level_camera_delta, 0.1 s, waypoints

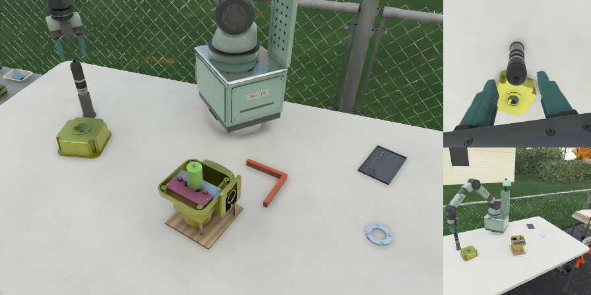R -478 570 1141, 0 100 0, 91 0 42, 56. Camera 810, 0 65 76, 100 0 0

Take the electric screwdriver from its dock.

R500506500
